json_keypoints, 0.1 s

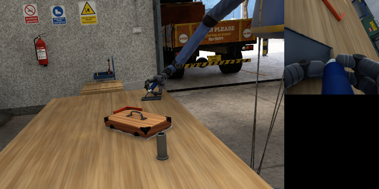R 793 -539 813, 51 74 -44, 73 -10 68, 17, tips 0 -21 157, 15 16 159, -15 22 159. Base. Camera 542 1303 1222, 16 -96 -23, -99 -15 -8
{"arm": {"points": [731.0, -628.0, 865.1, 779.1, -537.4, 800.0, 806.0, -541.2, 825.3], "thumb": [0.0, -20.9, 157.1], "index": [15.2, 15.5, 158.8], "middle": [-15.2, 21.9, 159.0]}, "base": [0.0, 0.0, 0.000]}

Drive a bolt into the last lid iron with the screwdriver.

{"arm": {"points": [731.0, -627.6, 865.9, 784.3, -537.9, 805.4, 800.7, -540.4, 820.4], "thumb": [0.0, -8.3, 151.0], "index": [15.2, 10.2, 156.4], "middle": [-15.2, 4.1, 149.4]}}
